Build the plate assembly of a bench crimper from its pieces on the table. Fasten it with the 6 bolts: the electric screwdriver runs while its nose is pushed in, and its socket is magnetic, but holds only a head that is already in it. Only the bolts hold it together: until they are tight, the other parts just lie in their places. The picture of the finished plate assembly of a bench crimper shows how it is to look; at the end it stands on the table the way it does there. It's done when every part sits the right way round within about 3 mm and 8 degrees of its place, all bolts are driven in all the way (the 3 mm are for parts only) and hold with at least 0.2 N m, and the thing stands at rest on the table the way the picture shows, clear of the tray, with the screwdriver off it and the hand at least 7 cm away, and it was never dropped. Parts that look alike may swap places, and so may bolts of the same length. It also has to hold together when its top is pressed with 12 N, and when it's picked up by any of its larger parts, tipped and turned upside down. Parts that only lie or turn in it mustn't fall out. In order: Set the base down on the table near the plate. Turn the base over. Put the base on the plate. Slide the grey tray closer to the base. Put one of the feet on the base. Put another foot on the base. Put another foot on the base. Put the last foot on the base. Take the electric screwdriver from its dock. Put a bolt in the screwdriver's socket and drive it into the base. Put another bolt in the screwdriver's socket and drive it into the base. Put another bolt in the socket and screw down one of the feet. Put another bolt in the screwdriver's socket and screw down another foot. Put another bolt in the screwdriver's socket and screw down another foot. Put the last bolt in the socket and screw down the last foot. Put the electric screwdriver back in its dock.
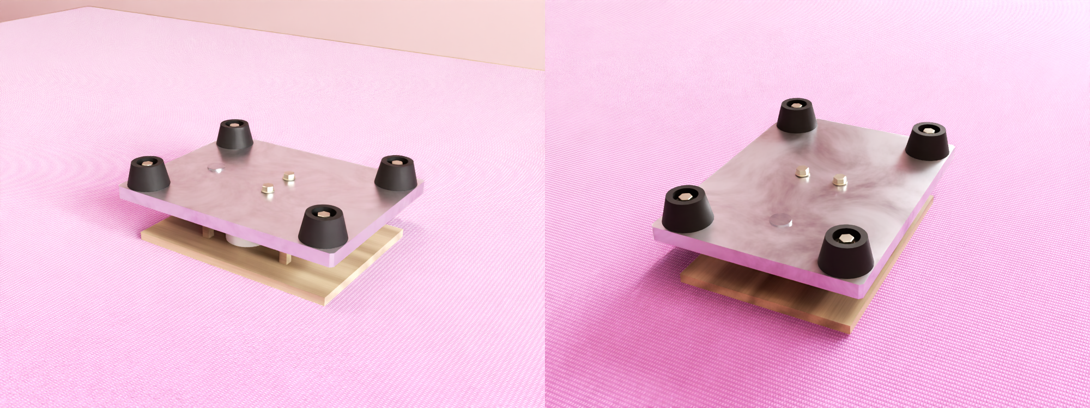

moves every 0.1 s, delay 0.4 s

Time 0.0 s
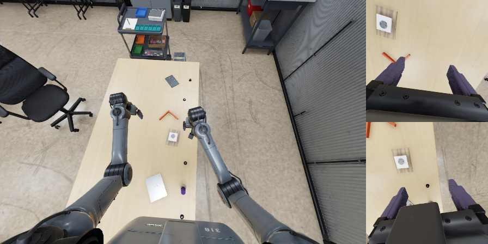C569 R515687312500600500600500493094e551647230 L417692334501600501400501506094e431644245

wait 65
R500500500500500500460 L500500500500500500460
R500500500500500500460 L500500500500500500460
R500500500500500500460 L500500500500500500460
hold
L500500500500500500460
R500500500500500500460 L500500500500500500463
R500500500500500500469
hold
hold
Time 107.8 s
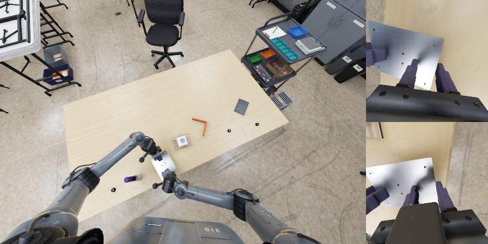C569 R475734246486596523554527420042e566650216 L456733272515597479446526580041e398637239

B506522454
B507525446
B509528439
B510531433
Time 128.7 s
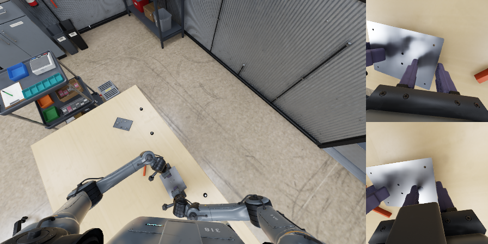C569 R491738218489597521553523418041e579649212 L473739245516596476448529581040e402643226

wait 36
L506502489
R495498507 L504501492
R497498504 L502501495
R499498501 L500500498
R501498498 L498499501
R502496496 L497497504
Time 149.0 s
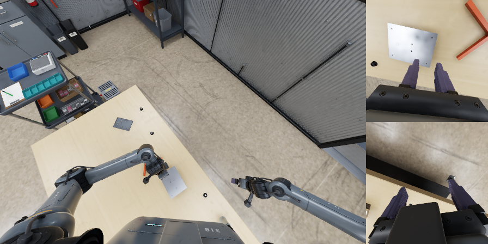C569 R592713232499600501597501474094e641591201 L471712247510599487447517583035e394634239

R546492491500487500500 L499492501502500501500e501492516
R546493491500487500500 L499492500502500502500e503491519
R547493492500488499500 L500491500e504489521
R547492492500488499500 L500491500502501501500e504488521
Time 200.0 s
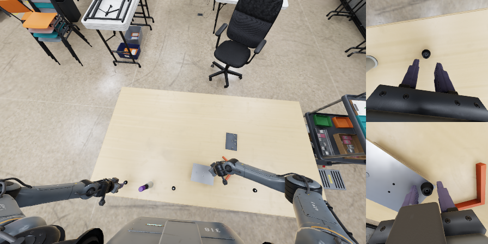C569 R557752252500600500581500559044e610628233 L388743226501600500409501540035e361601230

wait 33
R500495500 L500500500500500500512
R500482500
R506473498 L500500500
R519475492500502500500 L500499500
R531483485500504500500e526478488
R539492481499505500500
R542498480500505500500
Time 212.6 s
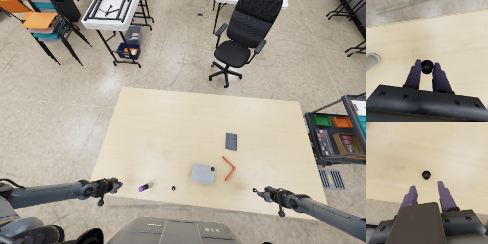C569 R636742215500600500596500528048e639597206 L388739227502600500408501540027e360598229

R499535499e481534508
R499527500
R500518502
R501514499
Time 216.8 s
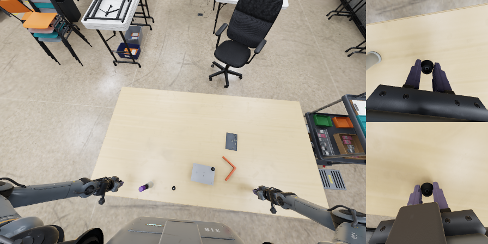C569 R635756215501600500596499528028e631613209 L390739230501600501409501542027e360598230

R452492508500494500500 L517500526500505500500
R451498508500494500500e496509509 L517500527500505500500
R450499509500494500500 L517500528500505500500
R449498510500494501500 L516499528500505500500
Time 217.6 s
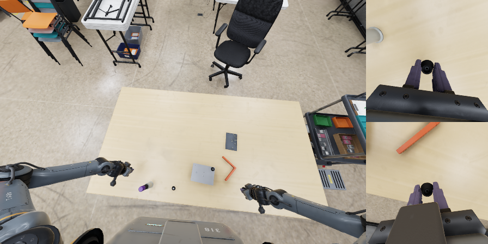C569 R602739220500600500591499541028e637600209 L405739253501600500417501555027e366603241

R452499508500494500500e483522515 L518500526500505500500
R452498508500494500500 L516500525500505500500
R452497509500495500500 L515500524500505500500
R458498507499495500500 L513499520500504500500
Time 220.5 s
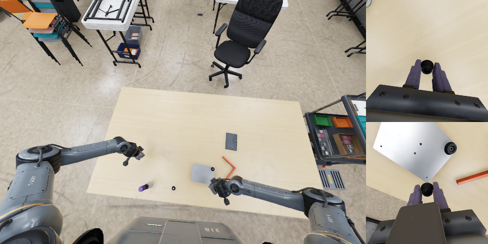C569 R552738228500600500581500559028e620624221 L421738277501600500427501569027e379609256

R500515500500500500517
R500509500
hold
hold
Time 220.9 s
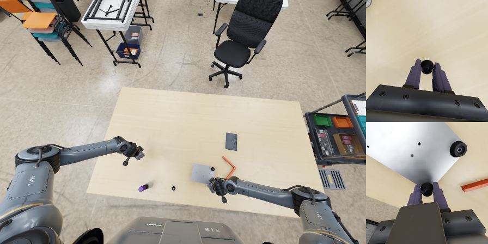C569 R552749228500600500581500559028e615628222 L421738277501600500427501569027e379609256

hold
hold
hold
hold
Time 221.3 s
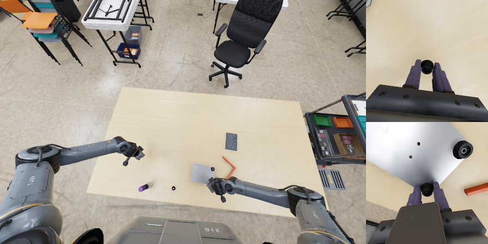C569 R552753228500600500581500559037e612631222 L421738277501600500427501569027e379609256

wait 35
R500494500 L504500498500504500500
R499482501e509491502 L512500493500511500500e505500506
R504474505 L522500487500518500500
R512474515 L530499483500523500500
R519480524 L534499480500527500500
R523490532 L534500480500528500500
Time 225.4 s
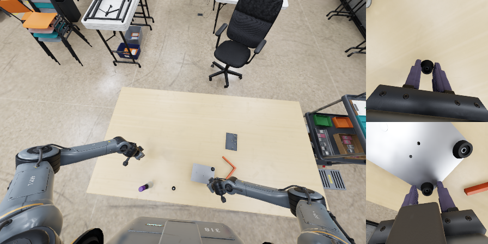C569 R552752228500600500581500559045e613630222 L422738277501600500429501571027e379609257

R526498535 L533501480500528500500e520508514
R527501534e505490511 L531501480500527500500
R524501531 L528500482500524500500
R517500524 L520500486500518500500
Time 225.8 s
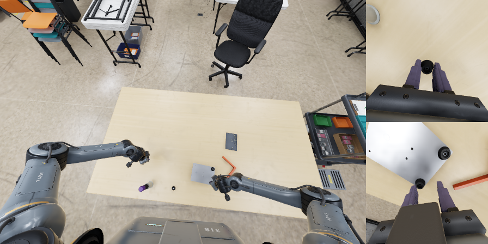C569 R557741234500600500581500559045e619623223 L434738270501600499457501590027e384611260

R510500515 L512500490500511500500
R504500507 L505500496500505500500
L501500499
hold
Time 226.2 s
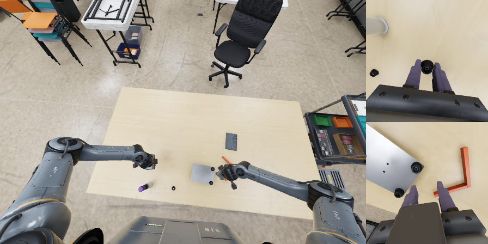C569 R568741249500600500581500559045e622619227 L448738262501600500496500600027e392614266

hold
hold
B500501498
B499502494
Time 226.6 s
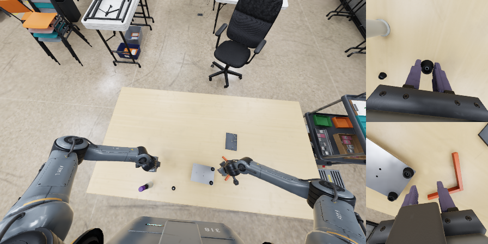C569 R570741253500600500581500559045e622618228 L451738260501600500507500600027e395615267

B499503490
B498504486
B498505482
B497507478
B497508474
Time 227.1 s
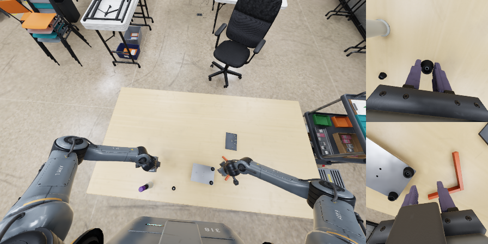C569 R570741253500600500581500559045e622618228 L451738260501600499506500600027e395615267

B497509470
B496510466
B495511462
B495512459
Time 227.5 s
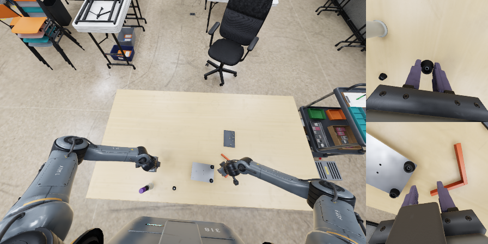C569 R570741253500600500581500559045e622618228 L451738260501600499506501600027e395615267

B495514456
B495515452
B494516448
B494516445
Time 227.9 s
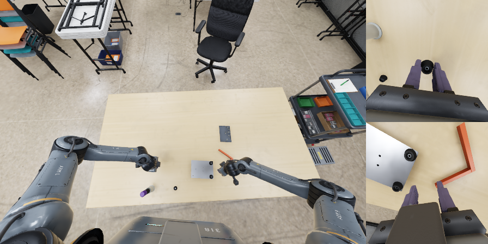C569 R570741253500600500581500559045e622618228 L451738260501600499506501600027e395615267

B494517442
B494519440
B493520437
B492520434
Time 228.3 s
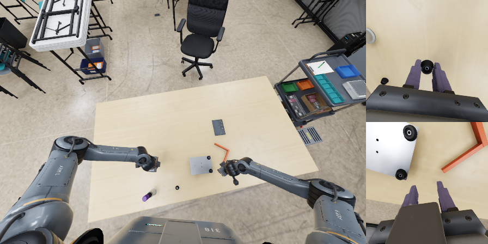C569 R570741253500600500581500559045e622618228 L451738260501600499506500600027e395615267

B492521431
B493522428
B493522426
B492523425
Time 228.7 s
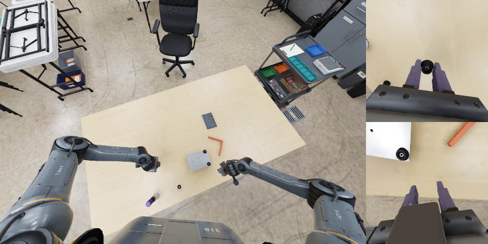C569 R570741253500600500581500559045e622618228 L451738260501600499506500600027e395615267

B492524423
B492524421
B491524419
B491525418
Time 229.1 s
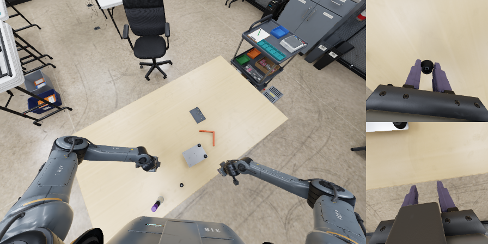C569 R570741253500600500581500559045e622618228 L451738260501600499506500600027e395615267

B491526417
B492526416
B492526415
B491526415
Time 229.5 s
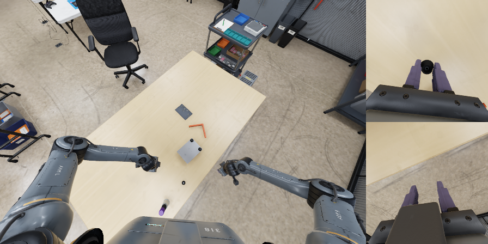C569 R570741253500600500581500559045e622618228 L451738260501600500506500600027e395615267

B491526415
B491526414
B491526414
B491527414
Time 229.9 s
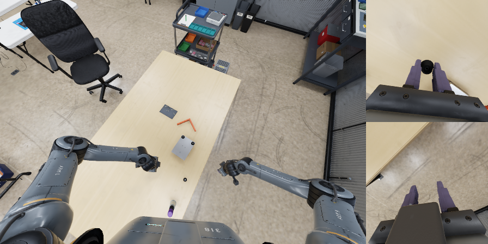C569 R570741253500600500581500559045e622618228 L451738260501600499506500600027e395615267

B491526415
B491526416
B492526416
L500500500 B492526417
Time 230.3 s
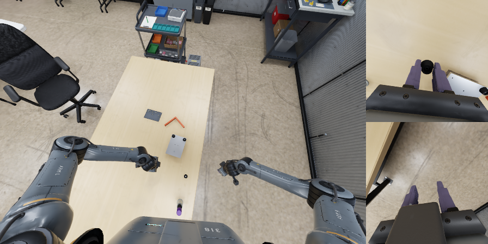C569 R570741253500600500581500559045e622618228 L451738260501600499506500600027e395615267

B492525419
B491524420
B492524422
B492523423
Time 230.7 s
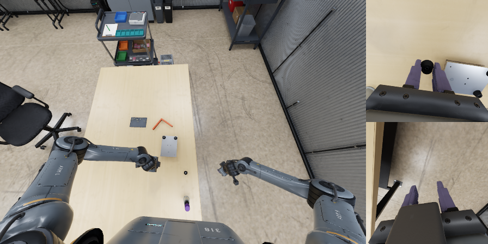C569 R571741252500600500581500559045e622618228 L451738259501600499506501600027e395615267

B492523425
B492522427
B493521430
B493521432
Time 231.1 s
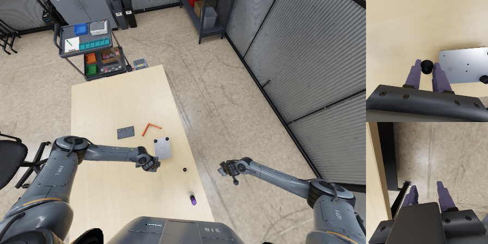C569 R571741252500600500581500559045e622618228 L451738259501600499506501600027e395615267

B493520434
B493519437
B493518440
B493517443
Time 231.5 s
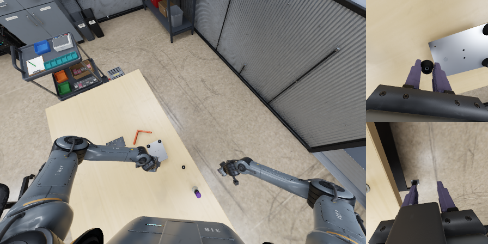C569 R570741252500600500581500559045e622618228 L451738259501600499506501600027e395615267

B494517446
B495516450
B495514453
B495513457
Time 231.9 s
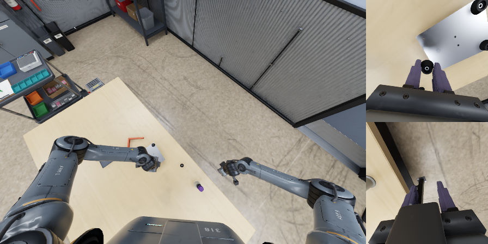C569 R570741253500600500581500559045e622618228 L451738259501600499506501600027e395615267

B495512460
B496511464
B496510467
B497508471
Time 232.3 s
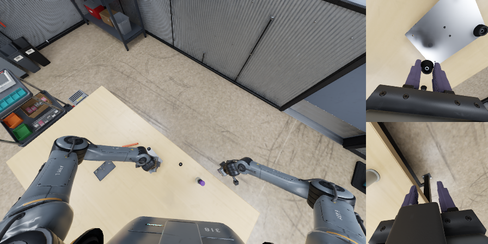C569 R570741253500600500581500559045e622618228 L451738260501600499506500600027e395615267

B497507475
B497506480
B498505484
B499504488
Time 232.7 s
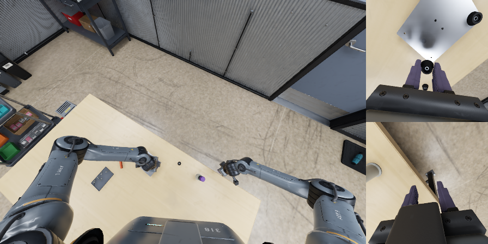C569 R570741253500600500581500559045e622618228 L451738260501600499506500600027e395615267

B499503491
hold
hold
hold
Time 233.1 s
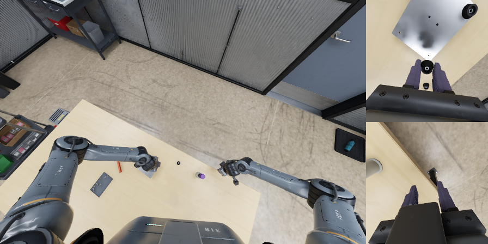C569 R570741252500600500581500559045e622618228 L451738259501600499506501600027e395615267

hold
hold
hold
hold
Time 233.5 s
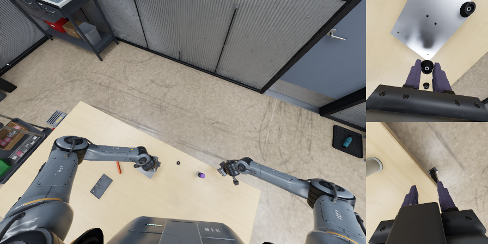C569 R570741253500600500581500559045e622618228 L451738259501600499506501600027e395615267

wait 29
L499505500
L497518501
L497528502
L499527501
L500521500500500500500
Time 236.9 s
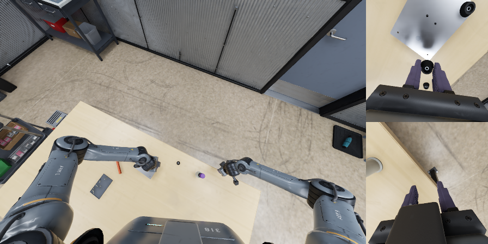C569 R570741253500600500581500559045e622618228 L451739260501600499506500600027e395615267

L499515500
L499510501500500500517
hold
hold
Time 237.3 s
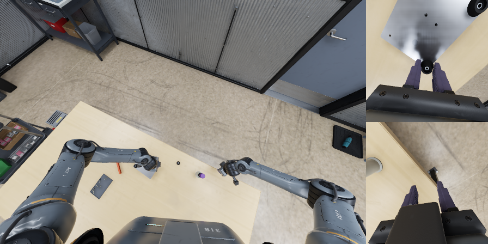C569 R570741253500600500581500559045e622618228 L450749260501600499506501600027e399620265

hold
hold
hold
hold
